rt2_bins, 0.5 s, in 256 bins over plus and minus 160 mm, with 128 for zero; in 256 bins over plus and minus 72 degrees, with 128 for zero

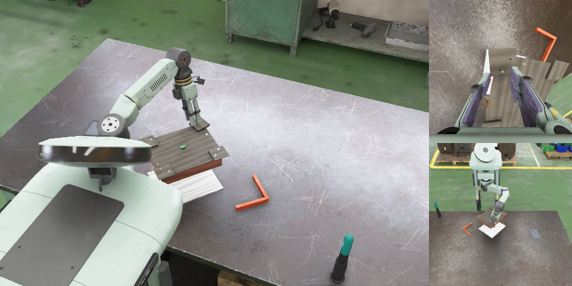R 805 88 228, -13 -22 -97, -48 -84 26, 39. Base. Camera -470 -560 1448, 67 29 -69, 39 -92 -1

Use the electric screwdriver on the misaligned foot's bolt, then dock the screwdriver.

0 97 64 139 132 128 139 161 128 128 128
